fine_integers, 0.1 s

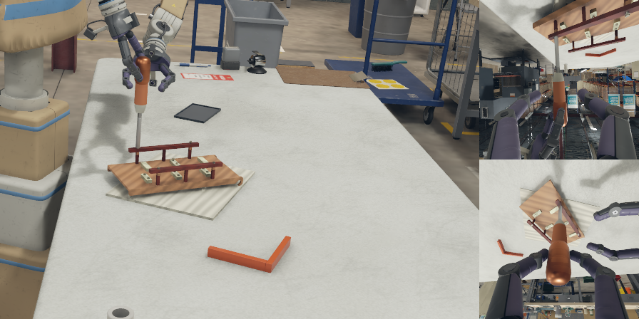R 383 -139 254, 44 5 -89, -13 99 0, 29, tips 0 -23 145, 0 22 145. L 367 -65 203, 24 -92 -31, 97 25 0, 60, tips 0 39 146, 0 -38 147. Base. Camera 1030 -1779 739, -22 91 -36, 96 27 9
38308,-13853,25369,-1757,26719,352,2891,0,-2327,14523,0,2224,14542,36746,-6460,20259,12151,15726,-8799,5956,0,3855,14631,0,-3761,14695,0,0,0

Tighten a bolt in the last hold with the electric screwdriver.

38389,-13837,28018,-1752,26675,353,1397,0,47,13531,0,-923,13099,36726,-6466,20282,12153,15726,-8796,5984,0,3878,14633,0,-3712,14689,-5,13,1
